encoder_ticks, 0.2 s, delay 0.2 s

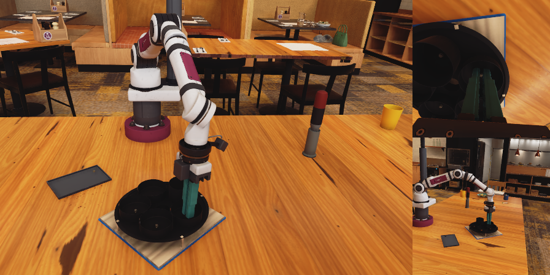R joints -14 60 62 -24 66 60, 522 112 45, 5 -7 -100, 87 50 1, 5. Camera 1101 59 519, -89 13 -44, 13 99 4
1884,2733,2759,1774,2796,2732,5

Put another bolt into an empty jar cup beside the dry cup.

1881,2765,2696,1749,2864,2977,0
